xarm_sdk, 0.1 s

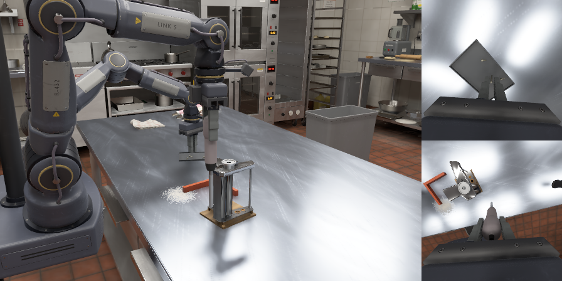R 403 -302 289, 0 -1 -100, -17 -99 1, 35. L 613 290 40, 0 0 -100, -92 -40 0, 10. Base. Camera 34 -1049 529, 42 86 -30, 90 -45 0
right.set_servo_cartesian([403.2, -302.5, 289.2, 179.5, -0.1, -9.7])
right.set_gripper_position(269)
left.set_servo_cartesian([612.8, 289.7, 39.6, -179.9, 0.1, -66.7])
left.set_gripper_position(75)
base.move(0.0, 0.0, 0.0)

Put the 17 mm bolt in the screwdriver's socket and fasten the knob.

right.set_servo_cartesian([403.3, -302.4, 290.1, 179.5, -0.1, -9.7])
right.set_gripper_position(192)
left.set_servo_cartesian([612.8, 290.2, 20.6, -179.9, 0.1, -66.5])
left.set_gripper_position(76)
